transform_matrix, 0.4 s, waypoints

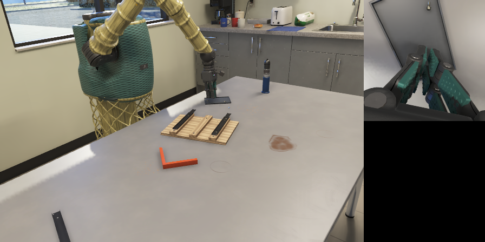R 578 156 799, 8 0 -100, 8 -100 0, 6. Base. Camera 1506 -1123 1374, -61 67 -42, 75 65 -6
matrix: 0.994 0.075 0.076 0.578 0.075 -0.997 0.004 0.156 0.076 0.002 -0.997 0.799; gripper: 0.006
base: 0.000 0.000 0.000

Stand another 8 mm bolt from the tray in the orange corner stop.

matrix: 0.926 -0.182 0.329 0.629 -0.169 -0.983 -0.070 0.033 0.337 0.009 -0.942 0.839; gripper: 0.005
